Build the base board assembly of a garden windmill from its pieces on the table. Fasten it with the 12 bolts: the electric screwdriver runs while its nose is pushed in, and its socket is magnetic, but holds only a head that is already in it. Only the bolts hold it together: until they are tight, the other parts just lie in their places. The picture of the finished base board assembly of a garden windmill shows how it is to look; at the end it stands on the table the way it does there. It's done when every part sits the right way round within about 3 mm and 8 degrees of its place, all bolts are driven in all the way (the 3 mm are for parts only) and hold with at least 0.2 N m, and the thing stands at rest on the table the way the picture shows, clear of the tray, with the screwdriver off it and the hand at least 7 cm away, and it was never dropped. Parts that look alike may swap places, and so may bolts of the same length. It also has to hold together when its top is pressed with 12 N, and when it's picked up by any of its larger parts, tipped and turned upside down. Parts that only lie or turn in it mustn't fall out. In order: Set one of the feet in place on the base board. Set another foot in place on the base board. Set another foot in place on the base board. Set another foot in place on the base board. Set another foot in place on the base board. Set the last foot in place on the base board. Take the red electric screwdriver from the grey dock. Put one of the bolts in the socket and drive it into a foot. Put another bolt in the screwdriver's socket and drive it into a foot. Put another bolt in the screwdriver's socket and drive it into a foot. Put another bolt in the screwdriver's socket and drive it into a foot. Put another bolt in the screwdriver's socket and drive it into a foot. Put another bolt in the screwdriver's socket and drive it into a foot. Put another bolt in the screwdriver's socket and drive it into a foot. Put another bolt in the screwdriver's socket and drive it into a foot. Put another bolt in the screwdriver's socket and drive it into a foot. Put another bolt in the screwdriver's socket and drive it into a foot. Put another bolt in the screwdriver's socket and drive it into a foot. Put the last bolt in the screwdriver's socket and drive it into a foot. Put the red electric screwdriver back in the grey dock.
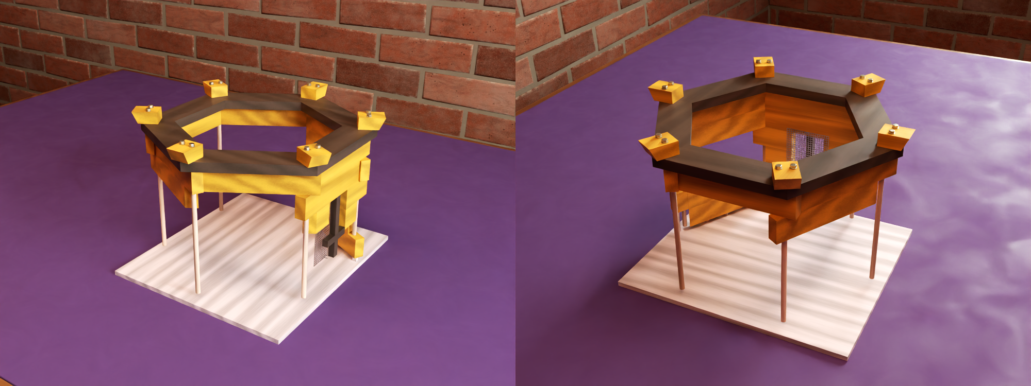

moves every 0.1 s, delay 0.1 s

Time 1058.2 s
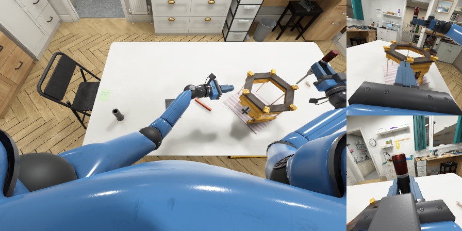C564 R659619373493499600600499507029e595633275 L573653365598510518518500402002e470636290 E500564

R478492498501494500500
R465492497501491500500
R455493497501488501500
R450493496502486501500
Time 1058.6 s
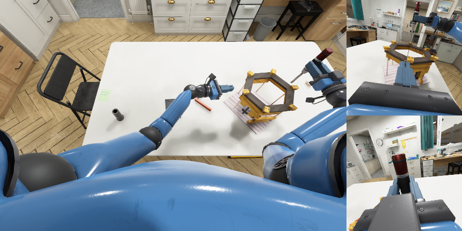C564 R647615372483498599599501517029e592636274 L573653365598510518518500402002e470636289 E500564

R447494496502485501500
R446496496501485500500
R446496496500485500500
R445496496500485500500
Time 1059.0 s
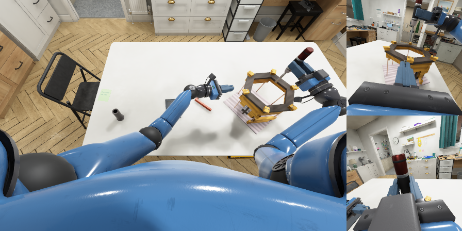C564 R624614370462497593593501538029e585640273 L573653365598510518518500402002e470636289 E500564

R444496496501485500500
R445497497501485500500
R446497496500485500500
R446496495500485500500
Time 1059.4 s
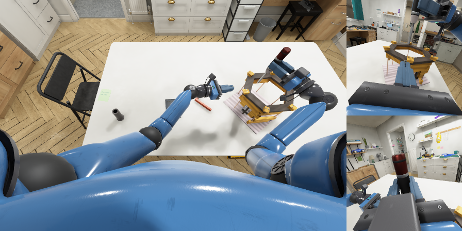C564 R600612369443497582582501557029e578643272 L573653365598510518518500402002e470636289 E500564

R448496494500486499500
R451497494500487499500
R459499495500488499500
R470501496500491499500
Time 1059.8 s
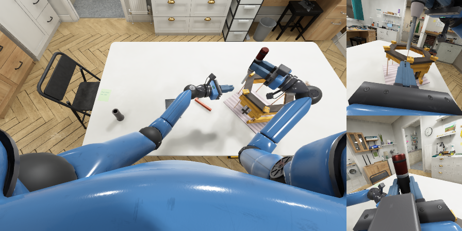C564 R578611367428498569569500572029e572645273 L573653365598510518518500402002e470636289 E500564

R481503498500495500500
R490503499500498500500
R496502500500499500500
hold
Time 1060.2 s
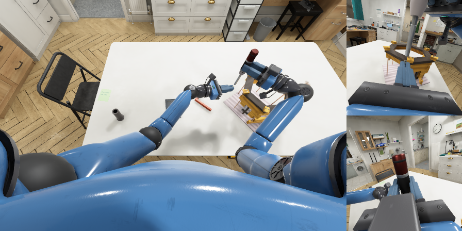C564 R571613366423499564564500577029e569645273 L573653365598510518518500402002e470636289 E500564

hold
hold
hold
hold
hold
R500499499
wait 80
L500499500
L500496500
L500494499
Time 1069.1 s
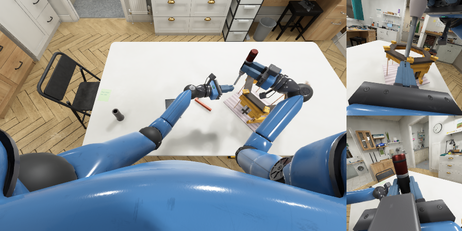C564 R571613366423499564564500577029e569645273 L573653365598510518518500402002e470636289 E500564

L499494499
L499495500
L500496500
L500496500
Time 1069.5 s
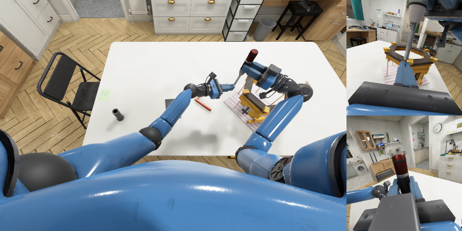C564 R571613366423499564564500577029e569645273 L573651365598510518518500402002e470636289 E500564

L500496500
L499496499
L500495499
L500494500
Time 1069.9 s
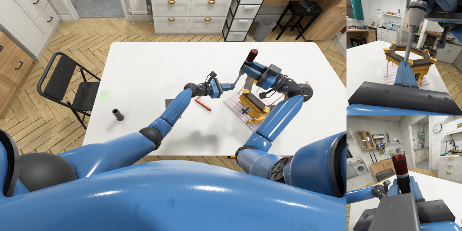C564 R571613366423499564564500577029e569645273 L573650365598510518518500402002e469636289 E500564

L500494500
L500494500
hold
L500495499
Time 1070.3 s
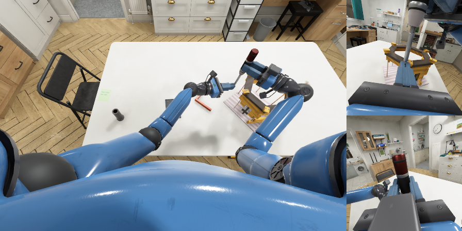C564 R571612366423499564564500577029e569645273 L573649365598511518518500402002e469636289 E500564

L500494499
hold
hold
L500498500
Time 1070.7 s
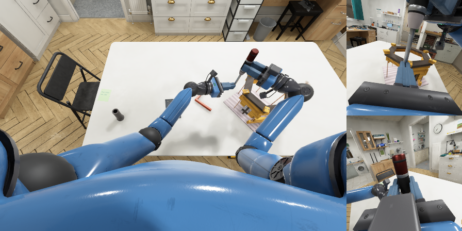C564 R571612366423499563563500577029e569645273 L573648365598511518518500402002e469636289 E500564

L500499500
L500500499
L500500499
L500500499
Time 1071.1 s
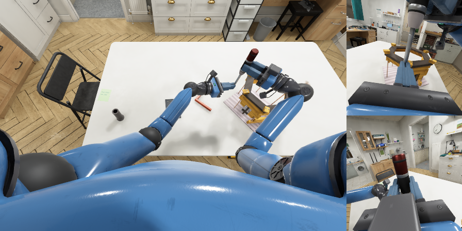C564 R571612366423499563563500577029e569645273 L573649365598510518518500402001e469636289 E500564

hold
hold
hold
hold
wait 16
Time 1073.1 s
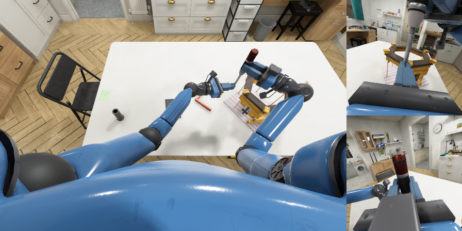C564 R571613366423499564564500577029e569645273 L573649365598510518518500402002e469636289 E500564

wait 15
L500499500500500499514
L500499500500500499508
hold
hold
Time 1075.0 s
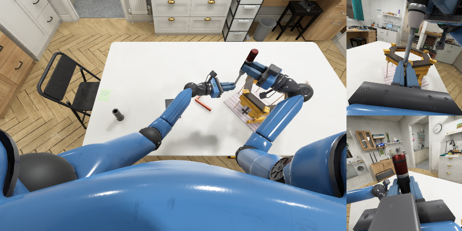C564 R571613366423499564564500577029e569645273 L573649365598510518518500402015e469636289 E500564

hold
L499501499
L499501499500500500497
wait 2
L497500499
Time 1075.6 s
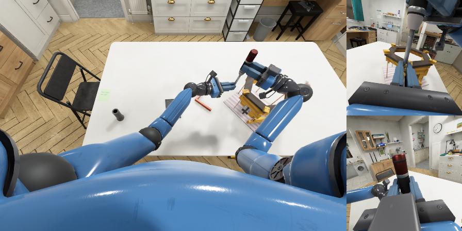C564 R571613366423499564564500577029e569646273 L573649365598509518518500402010e469636289 E500564

R502499501500501500500 L494500499
R507499503500503500500 L490500498
R517499507501506499500 L486500498502500501503
R527498512501509499500 L484501498505501503504
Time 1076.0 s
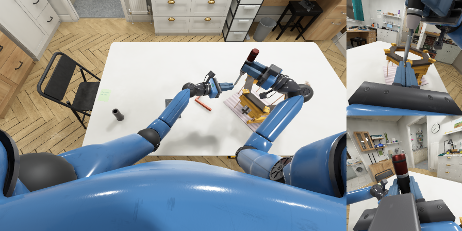C564 R573613367425499566566501575029e569645273 L570649364598510518518500402005e468637288 E500564

R535497516500513500500 L483503499510503505500
R541496519500516500500 L483506501517505508500
R546496521500517500500 L482510502523506511500
R550497522500518500500 L481512502526508513500
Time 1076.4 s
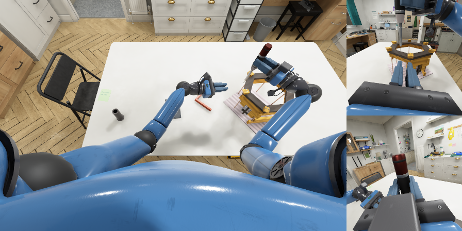C564 R589612375439499580580500561029e573644274 L563651365597516516512522403010e464639287 E500564

R551498522500519500500 L481513503528509514500
R550498521500519500500 L480513504529510515500
R549498522500518500500 L479514505528511515500
R550497522501518500500 L479515504527513515500
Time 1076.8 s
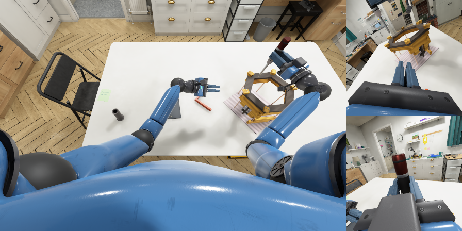C564 R611612384463499593593500537029e579641277 L554657366594531512490560421008e461639288 E500564

R549498522501518501500 L479515504527514515500
R548500520500518501500 L479514504526514515500
R542501516500516500500 L479514504525515515500
R533503512500513500500 L478514504525516515500
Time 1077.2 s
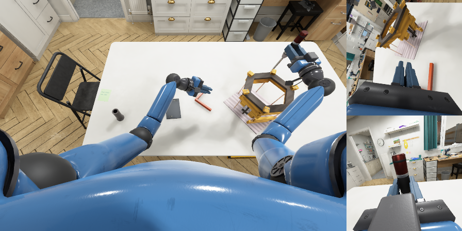C564 R632612394488498599599500512029e584636282 L545664368588547509461581455008e460639290 E500564

R523506509500509500500 L478514504525517515500
R512508505 L478513504523518515500
R504507501500502500500 L478513504522520515500
R501505500 L477514504522521515500
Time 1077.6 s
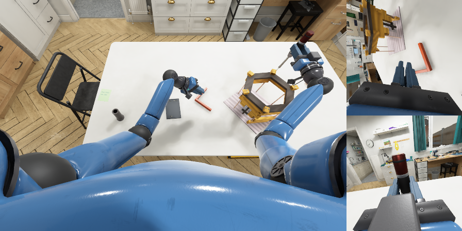C564 R641615397498499600600500502029e586634284 L535670370577563507437577499008e459638292 E500564

R500502500 L477514504520521516500
L476514504519522516500
L475515505518523516500
L475515505517524516500
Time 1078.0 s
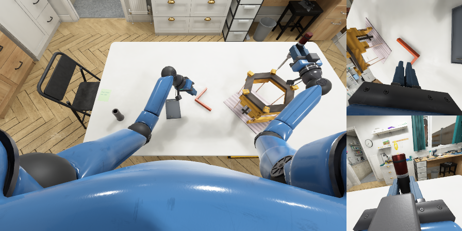C564 R641616397499499600600500501029e586634284 L525677372562578505428555543008e459636294 E500564

L475515505515525516500
L475515505513526516500
L475514505512527516500
L475514505511527516500
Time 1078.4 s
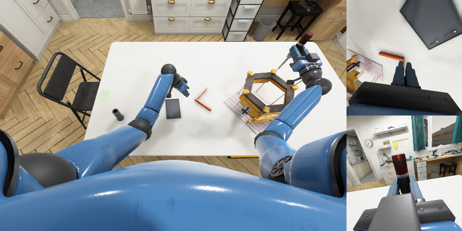C564 R641616397499499600600500501029e586634284 L514683374544590503443525578008e459634297 E500564

L475515504509527516500
L476514504507527516500
L478515503505524514500
L483514503504518510500
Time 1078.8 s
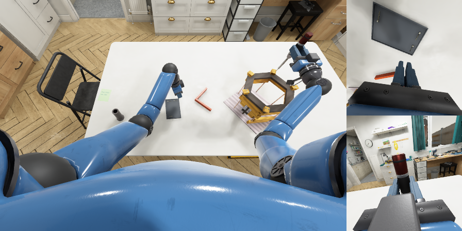C564 R641616397499499600600500501029e586634284 L503690376522597501476505597008e460631301 E500564

L489512503502511507500
L494508502501505504500
L497504501501502501500
L499502500
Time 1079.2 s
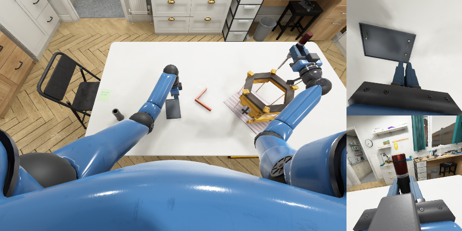C564 R641616397499499600600500501029e586634284 L499695377514599500491501600008e461630303 E500564

L499500499500500500500
L500499499
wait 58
L499500500
R499500500 L499503500
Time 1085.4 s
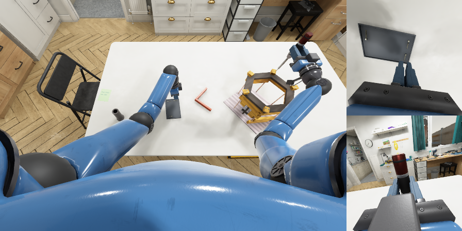C564 R641616397499499600600500501029e586634284 L498695377514599501491501600008e461630303 E500564

R499501501 L499507500
L499513500
R500500500 L499516500
R500501499 L499513499
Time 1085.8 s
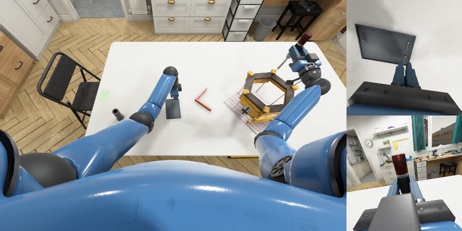C564 R641617398499499600600500501029e586634284 L498699378514599500491501600008e461629303 E500564

L500509499
R500500499 L500506500
L500503500
R500500500 L500502500
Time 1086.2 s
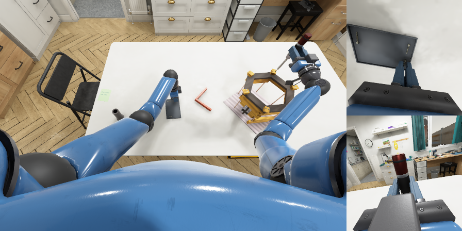C564 R641617398499499600600500501029e586634284 L498703378514599500491501600008e462628304 E500564

R500500500 L500502499
R499500499
hold
R500499499 L499499498
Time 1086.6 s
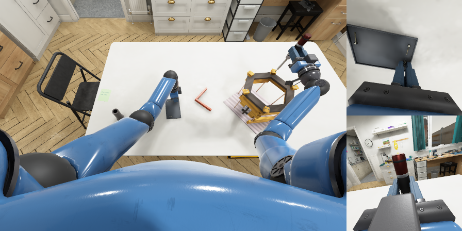C564 R641618398499499600600500501029e586634284 L498704377514599501491501600008e462628304 E500564

L499499497
L499500496
L499500496
hold
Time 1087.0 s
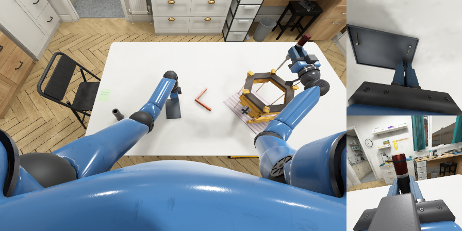C564 R642618398499499600600500501029e586634284 L498704377514599501491501600008e461629303 E500564

L500499501
L501500502
L502499502
L503499501
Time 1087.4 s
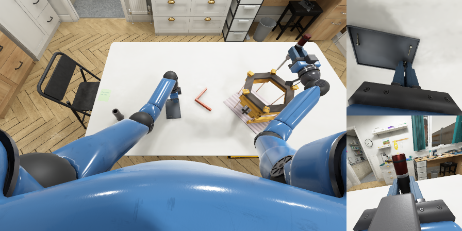C564 R642618398499499600600500501029e586634284 L498705377514599501491501600008e461629303 E500564

L503501500
L502502499
L501502499
L500502500
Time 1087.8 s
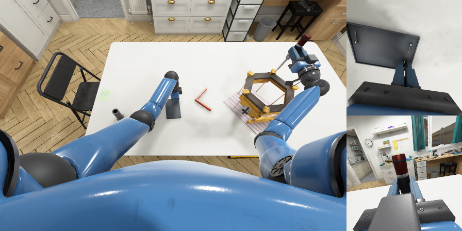C564 R642618398499499600600500501029e586634284 L499705377514599500491501600008e462628304 E500564

hold
L499500500
L499500499500500501500
L500500498500500502500
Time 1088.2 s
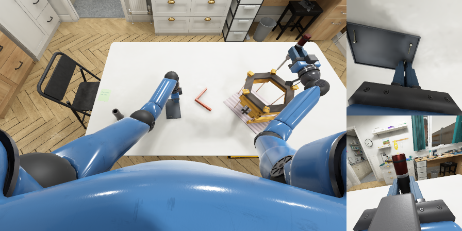C564 R642618398499499600600500501029e586634284 L499706377514599500491501600008e462628304 E500564

L500500497500500502500
L499500497500500502500
L499500498
hold
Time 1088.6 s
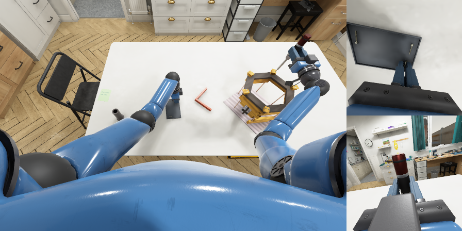C564 R642618398499499600600500501029e586634284 L499706376511599501491500600009e463628304 E500564

hold
L499500500499500501500
L499500501499500503500
L500500502500500505500
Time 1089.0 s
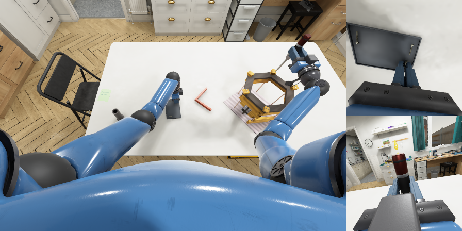C564 R642618398499499600600500501029e586634284 L499706376510600500491501600008e463627304 E500564

L500500501500500506500
L500500500500500506500
L500500500500500504500
L500500500
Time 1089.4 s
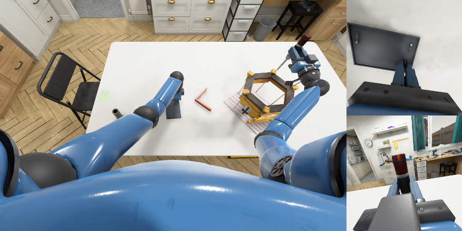C564 R642618398499499600600500501029e586634284 L499706377501600499491501600008e467624307 E500564

L501500500
L501501500500500500500
hold
hold
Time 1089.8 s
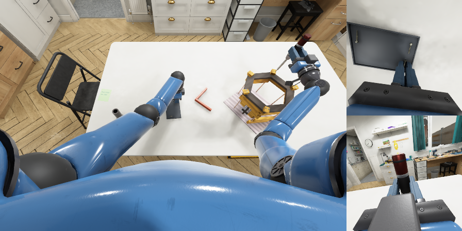C564 R642618398499499600600500501029e586634284 L499706377500600499491501600008e468623308 E500564

hold
hold
hold
hold
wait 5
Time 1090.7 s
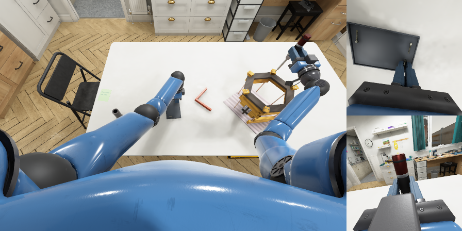C564 R642618398499499600600500501029e586634284 L499706377500600500491500600008e468623308 E500564

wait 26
L500501499500500500503
R500501500 L500501499500500500503
R500503500 L500501499500500500503
R499503500
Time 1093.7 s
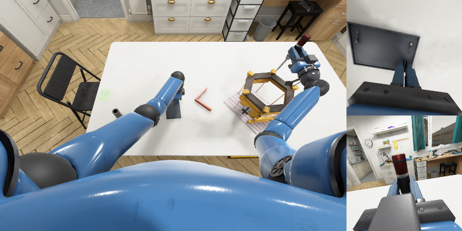C564 R642619398499499600600500501029e586634284 L500706377500600500491500600011e468623308 E500564

R499503500 L499501500500500500496
R499503500
R500503500
R500502500
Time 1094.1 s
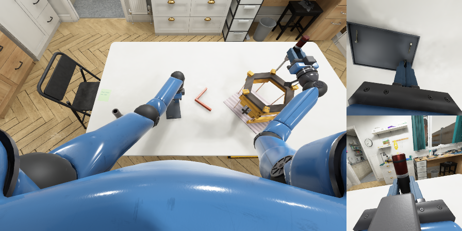C564 R641620398499499600600500501029e586635284 L499706377500600500491500600005e467623308 E500564

hold
R500500500
hold
R500501500 L499501499
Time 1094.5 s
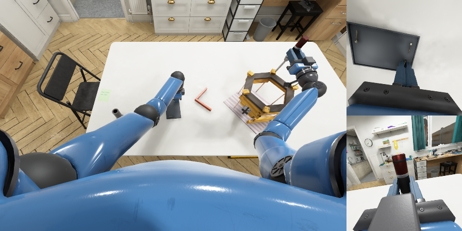C564 R642621398499499600600500501029e586635284 L499706377500600500491500600005e467623308 E500564

L497501499
R500502500 L496501499
L496501499
L497501500
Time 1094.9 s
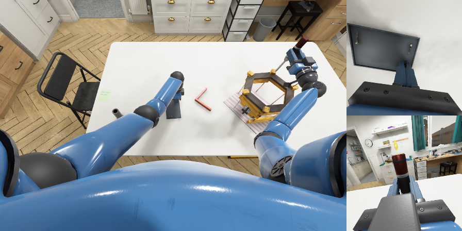C564 R642621398499498600600500501029e586635284 L499706377500600500491500600004e467624307 E500564

hold
hold
L499501500499500500495
hold
hold
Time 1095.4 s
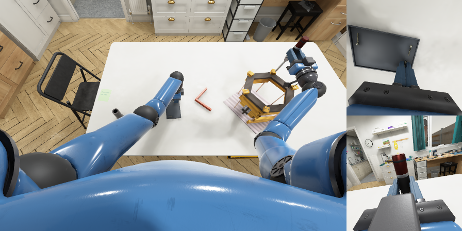C564 R642621398499498600600500501029e586635285 L498706377500600499491501600005e467624308 E500564

hold
hold
L500501500
hold
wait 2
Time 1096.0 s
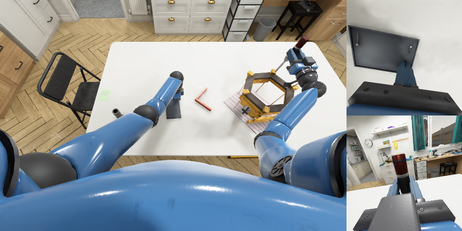C564 R642621398499498600600500501029e586635284 L498706377500600499491501600002e467623308 E500564

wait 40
R500501500
R500500500
R499499500
R499498500
hold
